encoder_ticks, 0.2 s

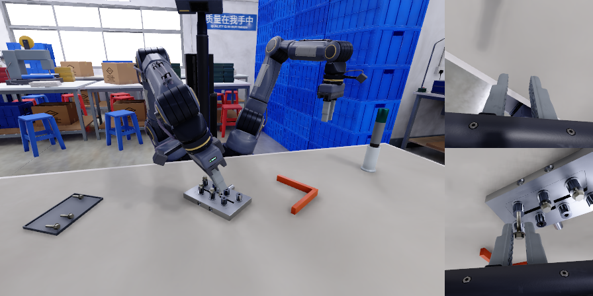R joints -22 45 -19 63 18 80 80, 559 -55 81, -10 40 -91, -97 -26 0, 14. L joints -24 -6 -37 93 -23 87 17, 332 401 172, 1 0 -100, 50 -86 1, 25. Torso joints 310. Base. Camera 1046 -164 369, -91 22 -36, 23 97 0
1796,2561,1833,2761,2258,2960,2955,14,1774,1974,1626,3109,1782,3040,2245,25,310,0,0,2048

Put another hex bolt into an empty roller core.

1790,2562,1834,2764,2259,2955,2961,0,1774,1974,1626,3108,1783,3040,2245,25,310,0,0,2048
